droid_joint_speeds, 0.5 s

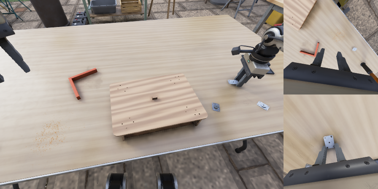R joints 82 55 -96 61 -88 76 -72, 518 -440 15, 0 0 -100, 98 -21 0, 27. L joints 121 72 -96 123 -69 104 -88, 330 290 243, 0 0 -100, -64 77 0, 40. Torso joints 327. Base. Head 0 52. Camera 115 0 433, 62 0 -79, 0 -100 0

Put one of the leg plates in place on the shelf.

[0.25, 0.27, 0.06, 0.61, -0.05, 0.28, 0.34, 1.00, 0.00, 0.00, 0.00, 0.00, 0.00, 0.00, 0.00, 0.63, 0.001, 0.000, 0.000, 0.000, 0.00, 0.00]
